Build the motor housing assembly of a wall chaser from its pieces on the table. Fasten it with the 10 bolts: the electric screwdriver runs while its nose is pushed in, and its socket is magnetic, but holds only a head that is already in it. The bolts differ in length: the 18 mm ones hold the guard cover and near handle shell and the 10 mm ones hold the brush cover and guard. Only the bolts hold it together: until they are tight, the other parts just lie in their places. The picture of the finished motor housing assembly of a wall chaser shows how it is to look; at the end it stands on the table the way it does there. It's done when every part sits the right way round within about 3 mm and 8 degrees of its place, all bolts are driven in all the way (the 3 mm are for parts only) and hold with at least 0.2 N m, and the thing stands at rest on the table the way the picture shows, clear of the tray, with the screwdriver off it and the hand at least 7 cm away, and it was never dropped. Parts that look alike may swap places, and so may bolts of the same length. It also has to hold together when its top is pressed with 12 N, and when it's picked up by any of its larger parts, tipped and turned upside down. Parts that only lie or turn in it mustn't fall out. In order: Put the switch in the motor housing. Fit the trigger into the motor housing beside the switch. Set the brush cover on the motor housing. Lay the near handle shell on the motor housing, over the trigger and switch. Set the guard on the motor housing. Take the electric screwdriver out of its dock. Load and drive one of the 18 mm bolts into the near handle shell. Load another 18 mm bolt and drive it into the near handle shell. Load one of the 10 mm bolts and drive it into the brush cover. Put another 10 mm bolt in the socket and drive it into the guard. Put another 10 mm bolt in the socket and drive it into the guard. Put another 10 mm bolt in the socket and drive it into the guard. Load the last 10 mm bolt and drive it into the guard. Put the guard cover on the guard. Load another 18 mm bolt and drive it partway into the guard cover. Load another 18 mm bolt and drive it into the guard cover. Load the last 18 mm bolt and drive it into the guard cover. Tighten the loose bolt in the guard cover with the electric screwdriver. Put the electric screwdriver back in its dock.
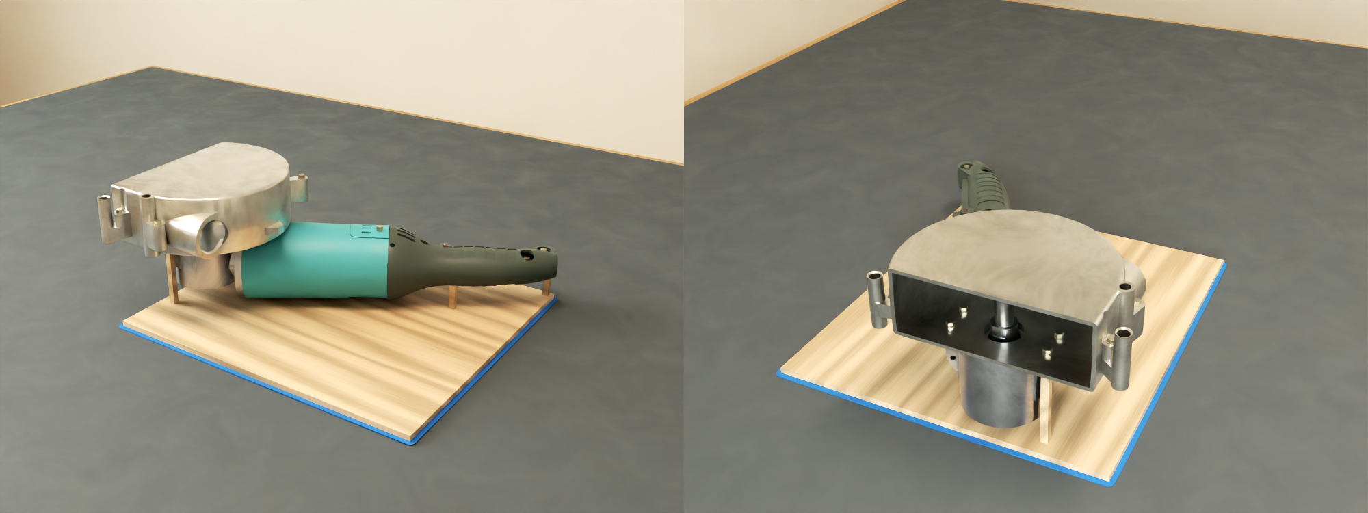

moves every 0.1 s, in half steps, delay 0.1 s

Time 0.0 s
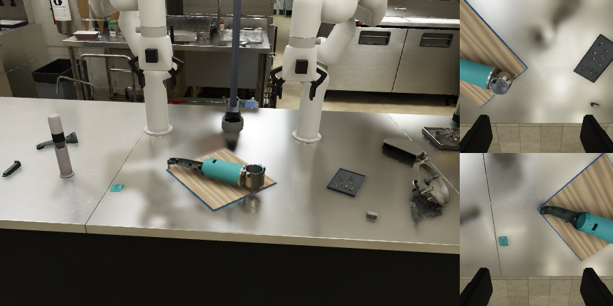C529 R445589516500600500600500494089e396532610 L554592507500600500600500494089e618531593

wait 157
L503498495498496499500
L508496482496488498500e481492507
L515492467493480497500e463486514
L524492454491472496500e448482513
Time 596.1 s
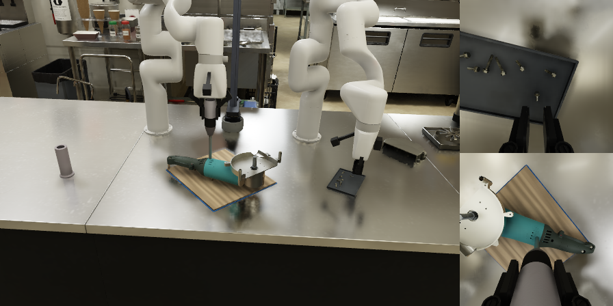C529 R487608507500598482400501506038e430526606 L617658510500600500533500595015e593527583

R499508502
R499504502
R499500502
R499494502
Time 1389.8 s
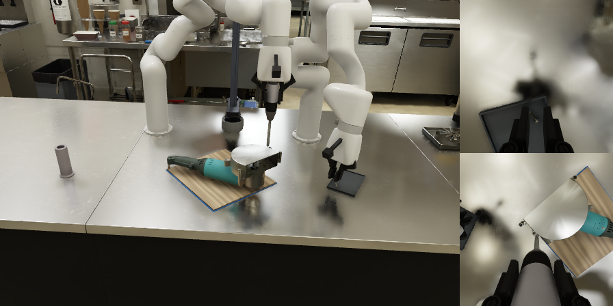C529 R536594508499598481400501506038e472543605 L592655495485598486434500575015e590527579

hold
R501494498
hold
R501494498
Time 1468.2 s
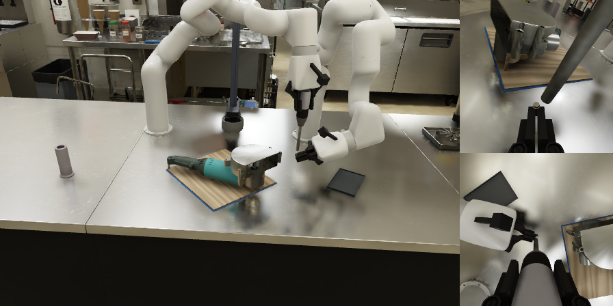C529 R563600512509598483409501458038e479550594 L565648515406534493481466592002e602533565

L501490503
L500490500
L500492500
hold
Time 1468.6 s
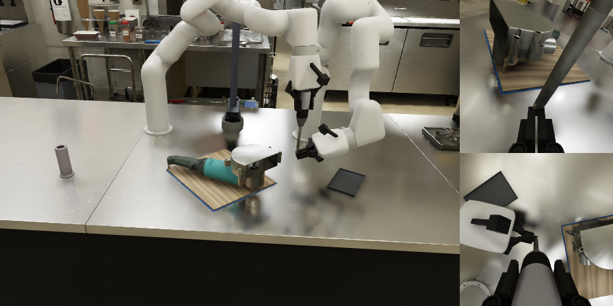C529 R563600512509598483409501458038e479550594 L565646515406534493481466592002e601532567

hold
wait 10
L500498500
L501496503
L501496503494500499500
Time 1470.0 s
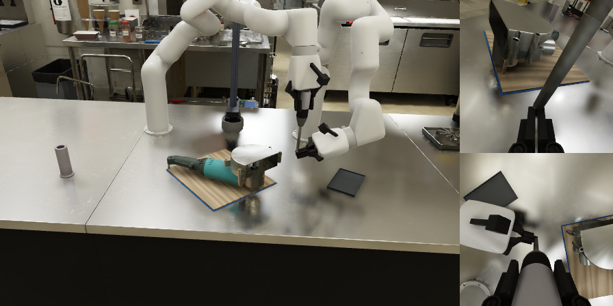C529 R562600512508598483409500458038e479550594 L565645515406534493481466592002e601532567

L500498500486500498500
L499500497478500496500
L499500497474500494500
L501500498472500494500
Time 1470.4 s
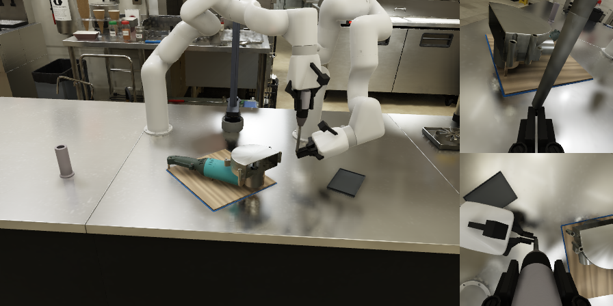C529 R562600512508598483409500458038e479550594 L565645515407535489480477595002e600531569

L502500496474500494500
L501500498482500496500
L500500500492500498500
hold
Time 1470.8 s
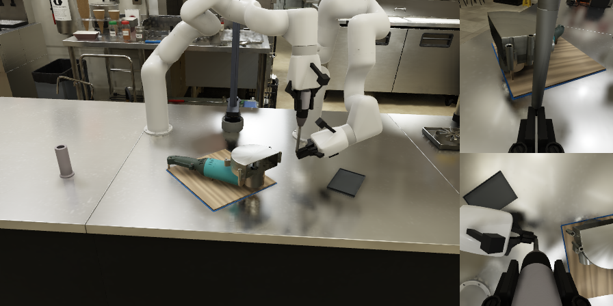C529 R562600512508598483409500458038e479550594 L565645515408536484480493598002e599530571

L500498500
hold
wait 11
R498500499501530498500e513512506
R496500500501578498500
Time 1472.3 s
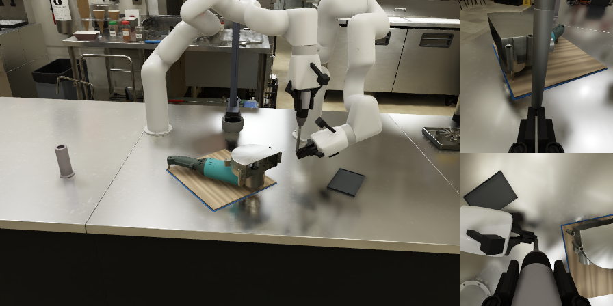C529 R562600512507598483406501465038e480551594 L565645515408536484480493598002e599530571

R495500502500608500500
R496498505499620502500
R494500504500616500500
R496500505500612500500
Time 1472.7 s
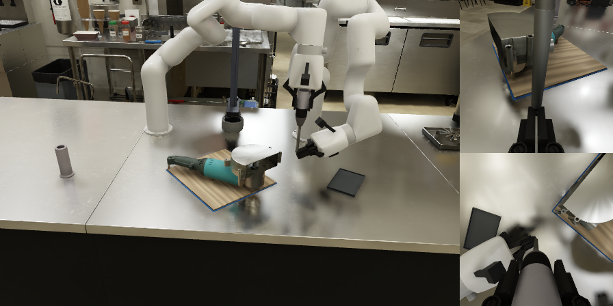C529 R561600512492598483411501545038e485559589 L566645515408536484480493598002e599530572

R496500503500578500500
R497502501500538500500
R501498498500480500500
R506498496500424500500e495464562
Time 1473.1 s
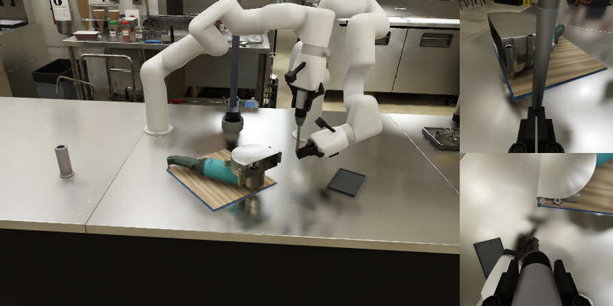C529 R560600513488598486426500568038e486564583 L565645515408536484480493598002e599530571

R506498496498390499500
R506498496499378497500
R504498497501404498500
R503496499501442498500
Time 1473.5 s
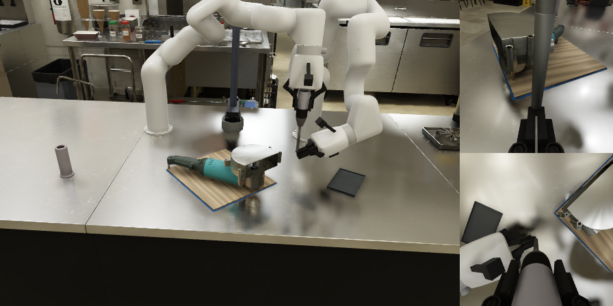C529 R562600512501598481400501497038e482554594 L566645515408536484480493598002e599530571

R501498503500482500500
R499496502500508500500
R499498502500516500500
hold
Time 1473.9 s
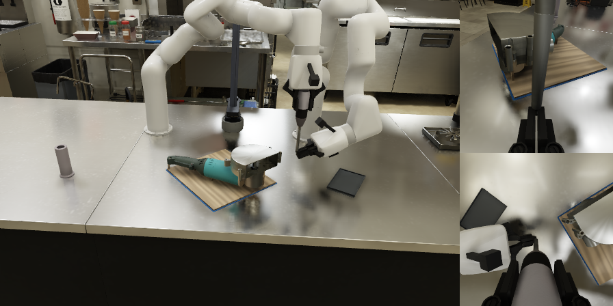C529 R561600512502598481400501495038e482553594 L565645515408536484480493598002e599530571

R500496500
hold
hold
hold
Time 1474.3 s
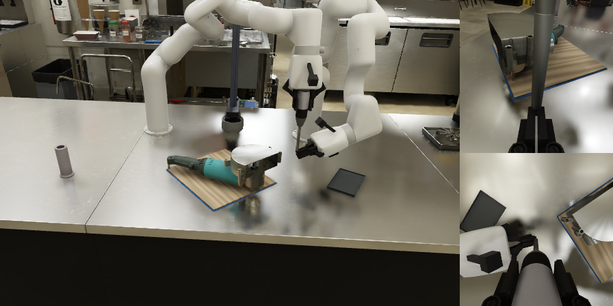C529 R562600512501598481400501496038e482553594 L566645515408536484480493598002e599530571

hold
R500498500
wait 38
L500502500500500500514
L500502500500500500505
hold
hold
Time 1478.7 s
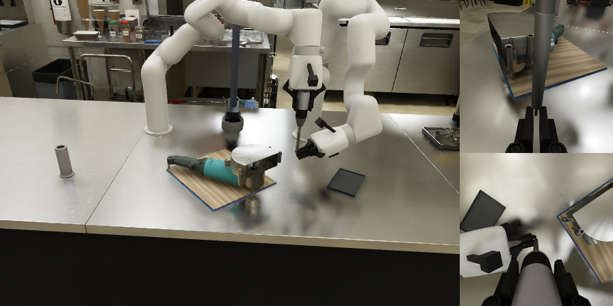C529 R562600512501598481400501496038e482553594 L565645515408536484480493598016e599530571

hold
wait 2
L502498501
L506496501
L516494503
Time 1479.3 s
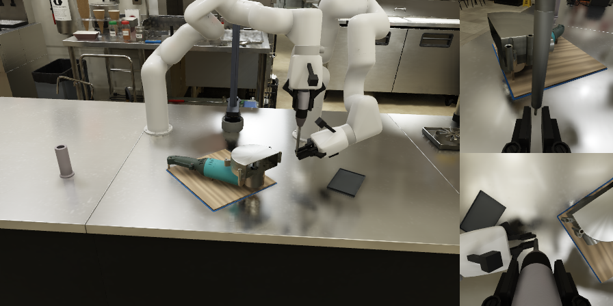C529 R561600512501598481400501496038e482553594 L566645515408536484480493598011e599530572

L527490504
R500496500 L539484507502500496500
L543478507502500492504
R495490497 L544472505504498486500
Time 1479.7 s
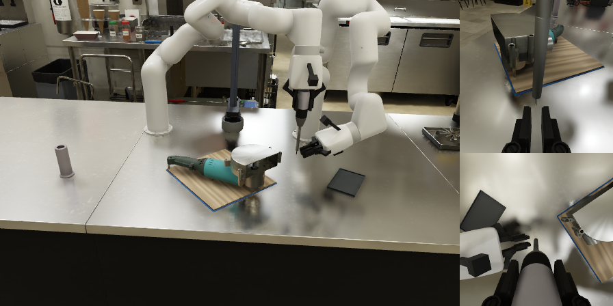C529 R562600512501598481400501496038e482553594 L572643516409538483479493598011e599529576

R488484492 L536470503507498481500
R480468486500498500500 L535466501510498474500
R473458483 L528464502513500468500
R464448477498496499500e486486496 L527460499512498464500
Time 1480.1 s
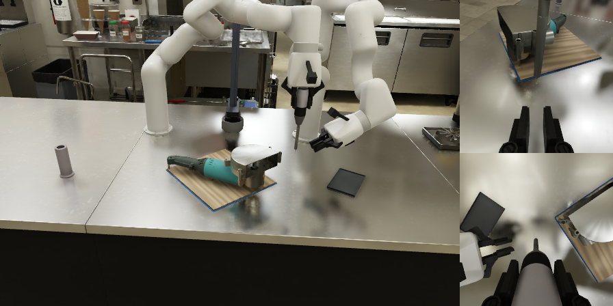C529 R559596510501598481400500495038e480551593 L580636517416552484476491597015e592526591

R460446472498494499500 L524462500512498464500
R454452470500494500500 L527464499512496464500
R453462469499496502500 L527464499511496463500
R457484473499496502500 L529462500510496465500
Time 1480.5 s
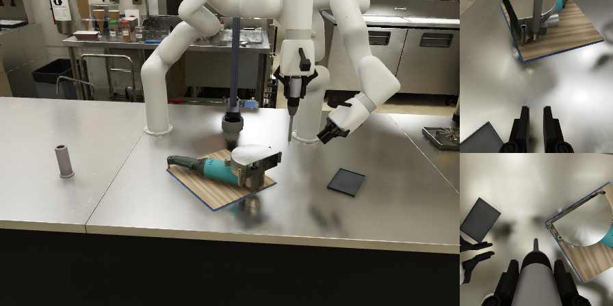C529 R550586504502598481400501491038e476548591 L586628517433573488471489595015e584527606

R466500478498496499500 L529460500510494465500
R476516485500496500500 L529462500511494463500
R483522490 L529462500511494463500e463512527
R491520496 L529462500510496465500
